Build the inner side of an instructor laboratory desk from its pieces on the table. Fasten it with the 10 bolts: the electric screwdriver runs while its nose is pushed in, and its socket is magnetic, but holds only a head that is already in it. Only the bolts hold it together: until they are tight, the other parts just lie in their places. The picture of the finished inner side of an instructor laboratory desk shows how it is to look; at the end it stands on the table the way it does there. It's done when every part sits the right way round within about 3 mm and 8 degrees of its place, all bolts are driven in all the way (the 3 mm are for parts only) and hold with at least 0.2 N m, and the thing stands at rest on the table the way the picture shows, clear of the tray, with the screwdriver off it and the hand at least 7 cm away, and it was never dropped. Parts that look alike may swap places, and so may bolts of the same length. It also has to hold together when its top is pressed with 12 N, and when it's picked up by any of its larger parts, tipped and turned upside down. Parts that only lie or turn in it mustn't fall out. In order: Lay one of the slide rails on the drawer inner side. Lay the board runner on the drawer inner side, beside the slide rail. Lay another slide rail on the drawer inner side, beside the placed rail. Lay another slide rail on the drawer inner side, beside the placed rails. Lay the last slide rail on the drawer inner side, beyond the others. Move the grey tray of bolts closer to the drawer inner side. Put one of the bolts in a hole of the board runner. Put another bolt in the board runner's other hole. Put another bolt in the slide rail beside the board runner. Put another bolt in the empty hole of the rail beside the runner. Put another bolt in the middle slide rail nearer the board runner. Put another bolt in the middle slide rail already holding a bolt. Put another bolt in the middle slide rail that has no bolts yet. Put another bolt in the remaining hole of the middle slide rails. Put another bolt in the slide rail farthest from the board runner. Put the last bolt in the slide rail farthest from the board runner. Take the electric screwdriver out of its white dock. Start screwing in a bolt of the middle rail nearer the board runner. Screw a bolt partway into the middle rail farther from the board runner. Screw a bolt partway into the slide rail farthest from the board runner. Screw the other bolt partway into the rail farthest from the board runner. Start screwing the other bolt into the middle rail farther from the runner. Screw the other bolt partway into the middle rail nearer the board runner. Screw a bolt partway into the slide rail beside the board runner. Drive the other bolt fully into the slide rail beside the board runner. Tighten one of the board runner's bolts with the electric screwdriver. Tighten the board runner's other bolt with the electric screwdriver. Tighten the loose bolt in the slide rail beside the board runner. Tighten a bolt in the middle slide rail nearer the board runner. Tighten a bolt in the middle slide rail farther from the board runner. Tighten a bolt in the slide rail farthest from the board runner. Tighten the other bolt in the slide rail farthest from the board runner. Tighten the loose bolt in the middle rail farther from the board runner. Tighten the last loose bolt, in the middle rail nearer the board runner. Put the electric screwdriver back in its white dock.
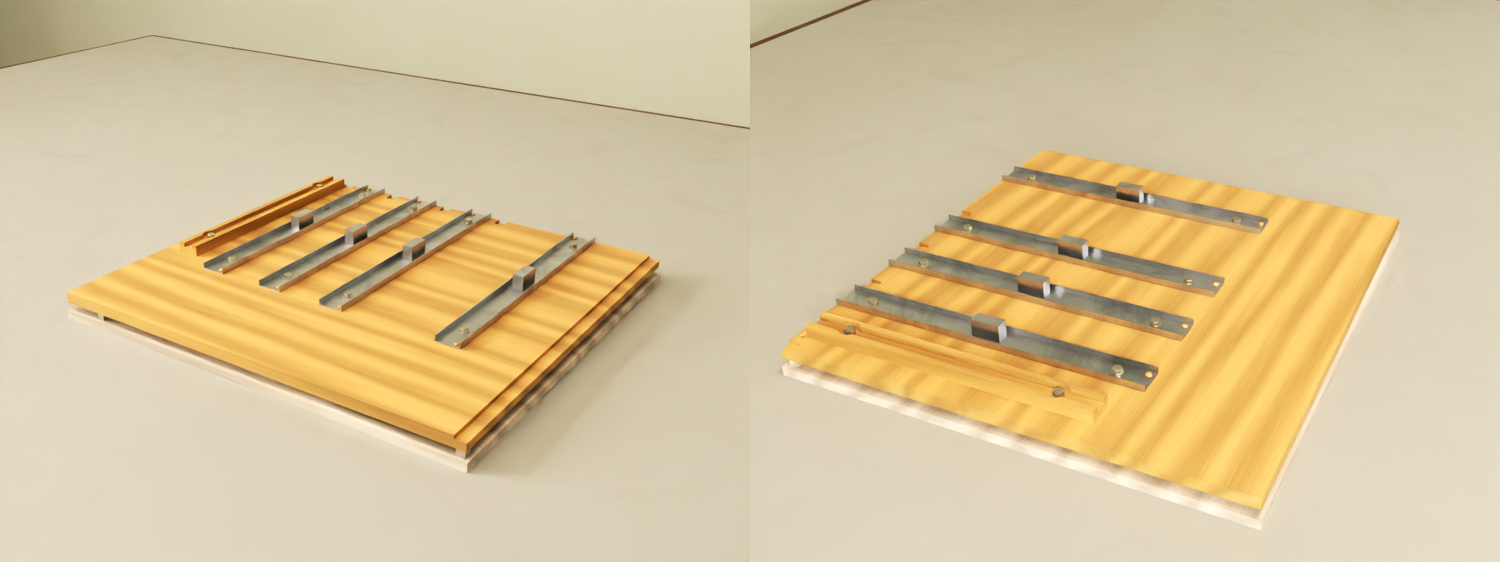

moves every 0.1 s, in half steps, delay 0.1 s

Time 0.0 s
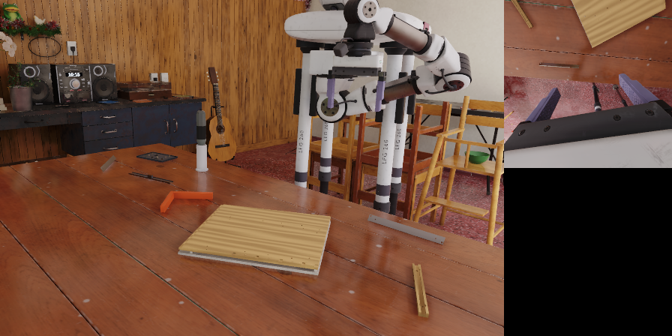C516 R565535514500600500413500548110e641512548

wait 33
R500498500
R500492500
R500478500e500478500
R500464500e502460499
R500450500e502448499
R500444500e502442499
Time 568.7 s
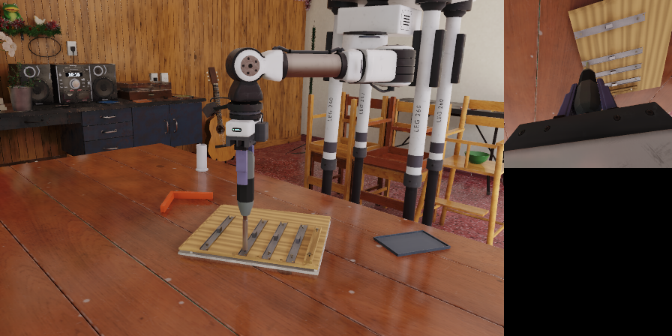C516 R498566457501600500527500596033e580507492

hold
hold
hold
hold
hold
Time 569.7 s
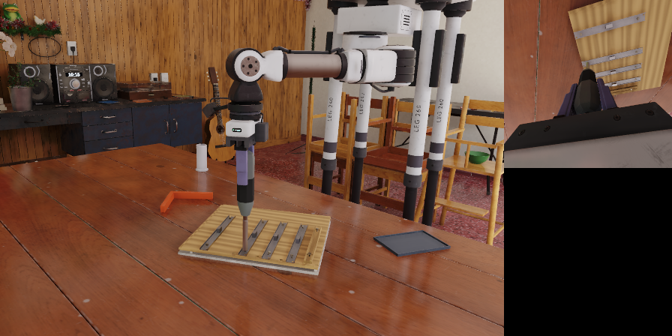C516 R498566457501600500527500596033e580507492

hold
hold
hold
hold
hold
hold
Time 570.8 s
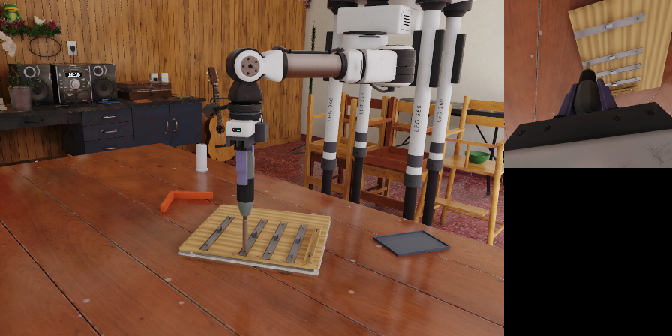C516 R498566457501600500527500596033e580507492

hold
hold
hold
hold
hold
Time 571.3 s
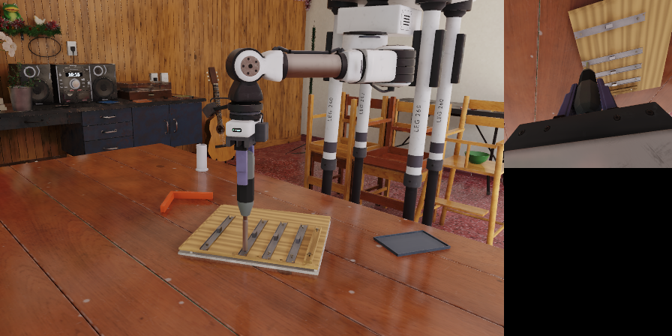C516 R498566457501600500527500596033e580507492

hold
hold
hold
hold
hold
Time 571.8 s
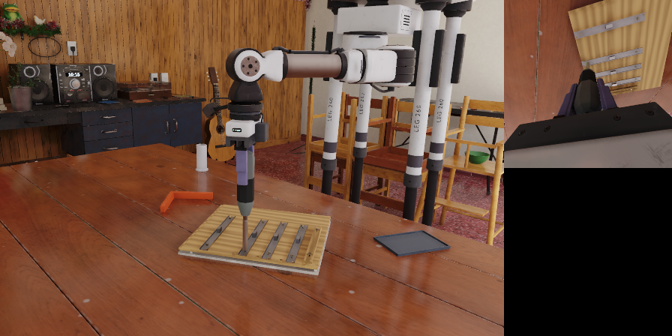C516 R498566457501600500527500596033e580507492

hold
hold
hold
hold
hold
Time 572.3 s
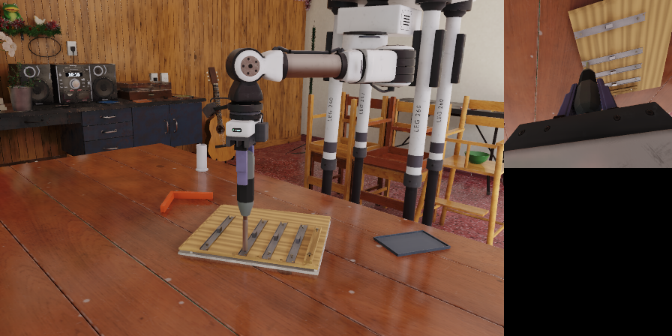C516 R498566457501600500527500596033e580507492

hold
hold
hold
hold
hold
hold
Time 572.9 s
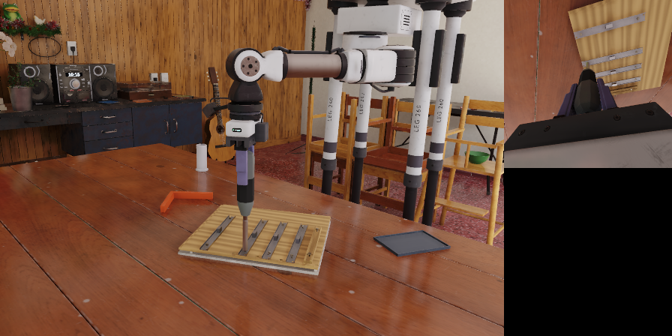C516 R498566457501600500527500596033e580507492

hold
hold
hold
hold
hold
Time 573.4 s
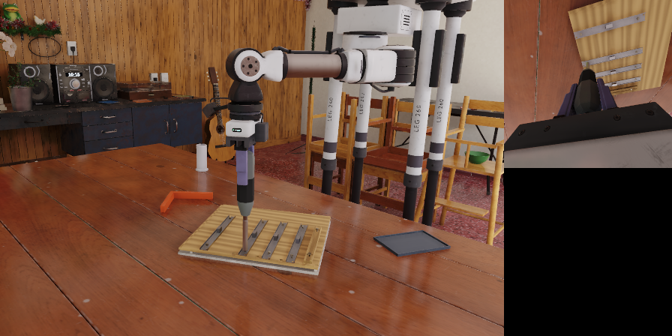C516 R498566457501600500527500596033e580507492

hold
hold
hold
hold
hold
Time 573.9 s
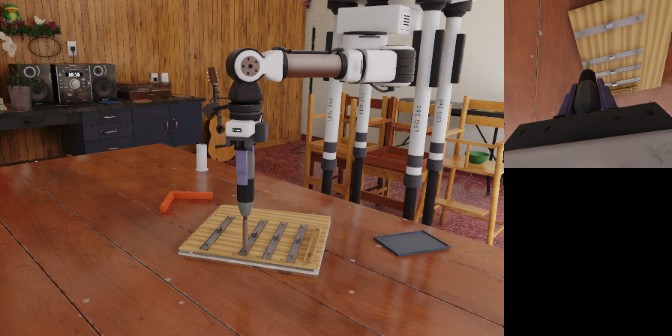C516 R498566457501600500527500596033e580507492

hold
hold
hold
hold
hold
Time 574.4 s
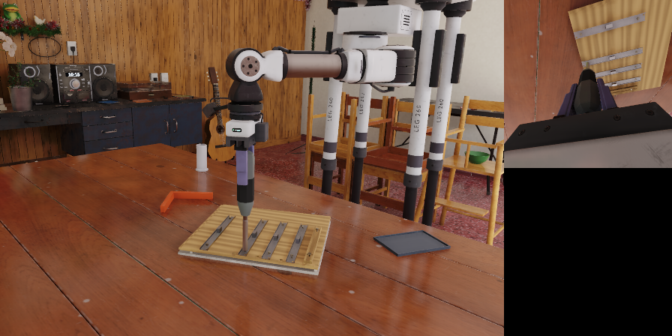C516 R498566457501600500527500596033e580507492

hold
hold
hold
hold
hold
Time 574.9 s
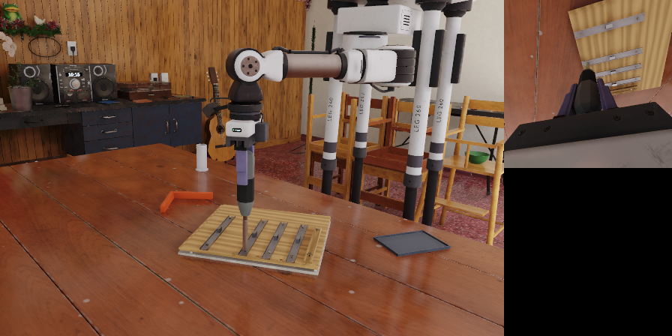C516 R498566457501600500527500596033e580507492

hold
hold
hold
hold
hold
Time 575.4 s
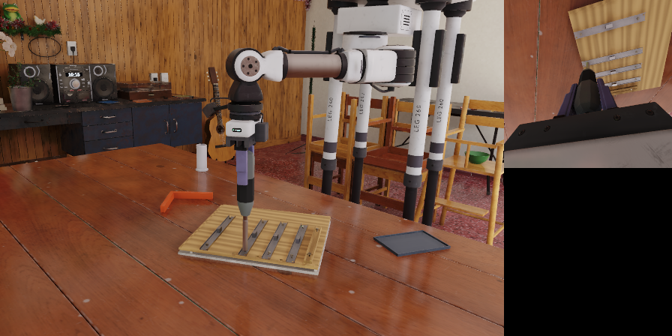C516 R498566457501600500527500596033e580507492

hold
hold
hold
hold
R500502500
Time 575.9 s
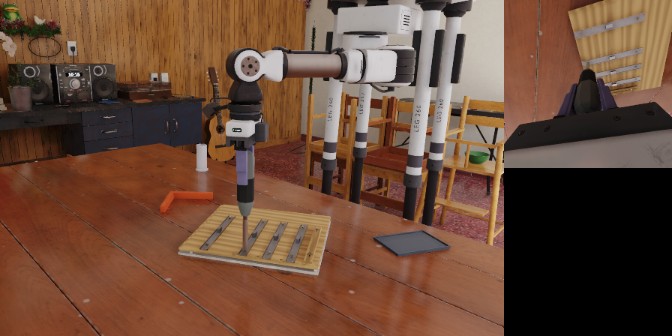C516 R498566457501600500527500596033e580507492

R500490500
R500478500e500482500
R500468500
R500462500
R500478500
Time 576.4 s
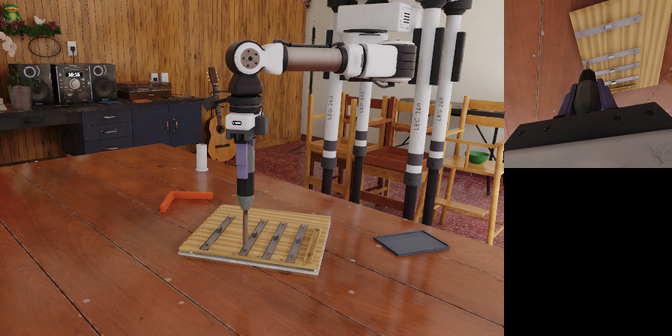C516 R498561457502600500527500596033e580504493

hold
hold
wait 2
R500492500
R506492500
R520496497
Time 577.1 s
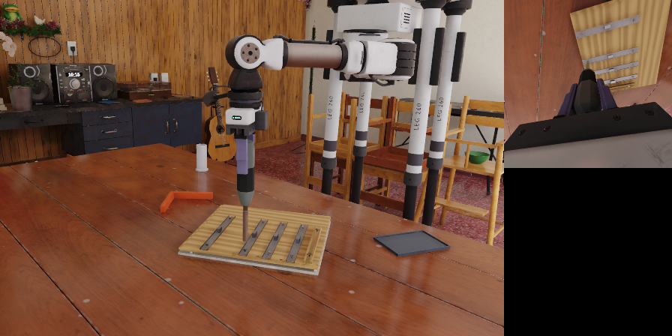C516 R498560457502600500527500596033e581503493

R532500494
R538500492
R535500491
R531500492
R524500495
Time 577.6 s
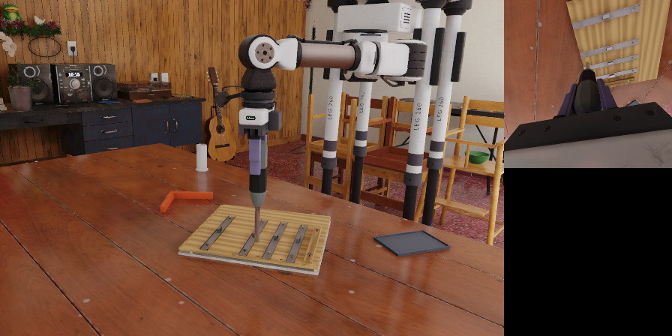C516 R506560455501600500527500596033e588504492

hold
hold
hold
hold
hold
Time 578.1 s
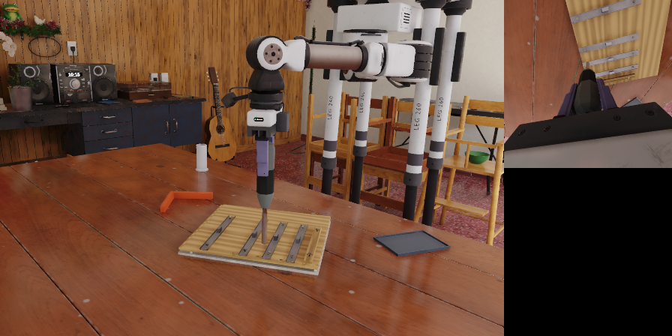C516 R508560454502600500527500596033e589505492

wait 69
R502498499
R509498496502500506500
R518498491504500511500
R530500484509500518500e545512504
R538502481512500521500
R543506479513500523500
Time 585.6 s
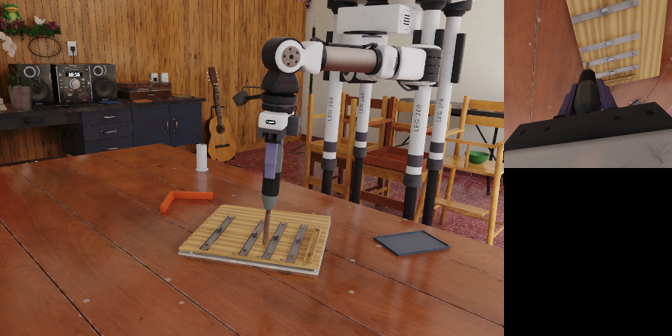C516 R514561452490599506527497596033e598508493

R543508479512500525500
R543514479512500525500
R538516481511500524500
R529514487509500518500e528526511
R522510491508500514500
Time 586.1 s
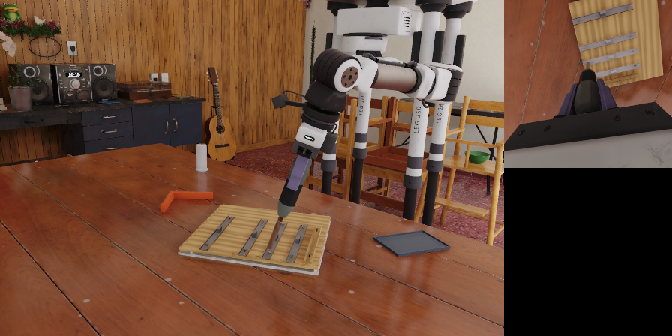C516 R524565446470594516528492596033e610518496

R515504494505500509500
R511506496504500505500
R503502497
R500502500
R496500501
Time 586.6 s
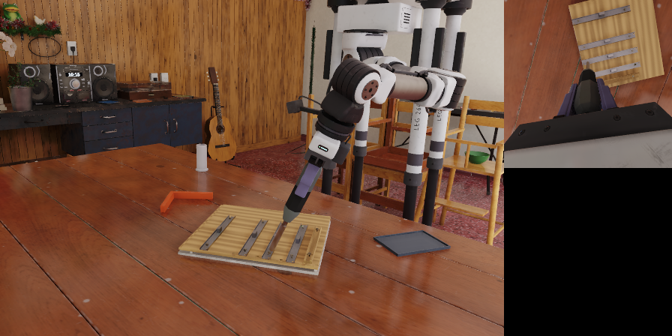C516 R526567445466592519529491595033e611520496

R498500501
hold
hold
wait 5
R498500501
R498502501
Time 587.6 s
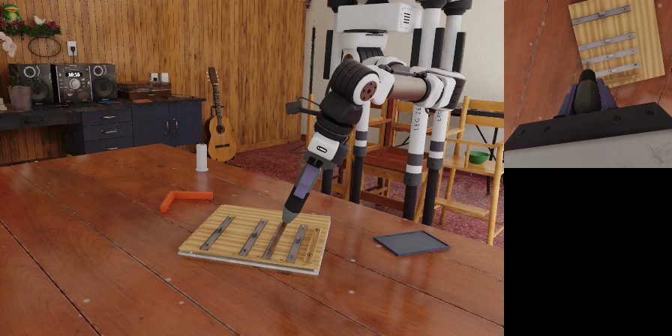C516 R525567445466592519529491595033e611520496

R498502501
R498500501
R499500503
hold
hold
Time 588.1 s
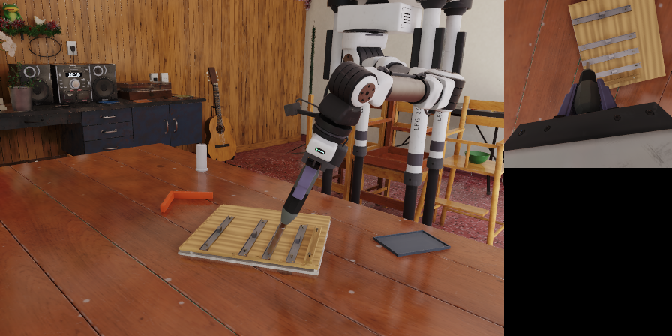C516 R525568446467592519529491595033e610521496

hold
hold
R502496499
hold
hold
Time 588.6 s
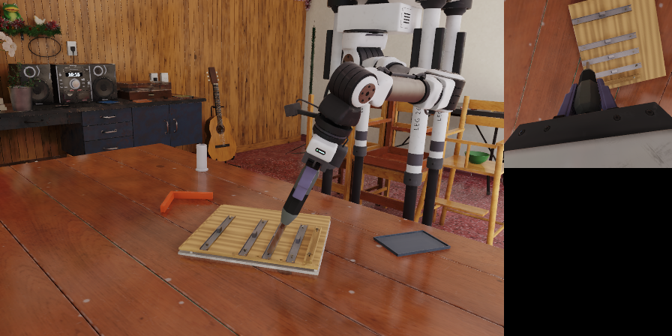C516 R525568446466592519529491595033e610521496

R498494501
R491492505496500495500
R485488510493500488500
R475486514491500482500
R472484515490500480500e470462488
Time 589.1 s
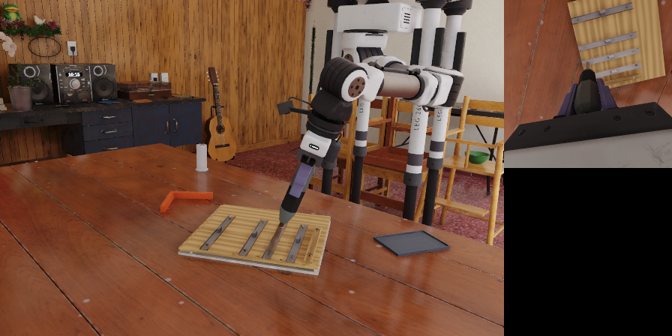C516 R522566447474595515528493596033e608517495

R468488517487500477500
R467488519487500477500
R465490520487500477500
R468492517490500478500
R472494515490500480500
